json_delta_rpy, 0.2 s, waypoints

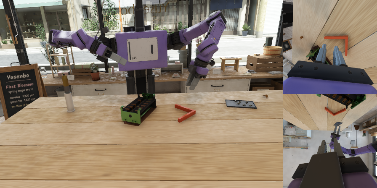R 515 -147 305, 13 84 -53, -98 5 -17, 26. L 483 189 145, -25 -28 -93, 93 19 -31, 26. Base. Camera 1412 -186 475, -93 12 -35, 14 99 -6

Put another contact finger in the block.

{"right": {"position": {"x": 0.1, "y": 0.2, "z": -0.2}}, "left": {"position": {"x": -3.5, "y": 67.7, "z": -7.0}, "rotation": {"roll": 5.3, "pitch": 1.9, "yaw": 9.1}}}
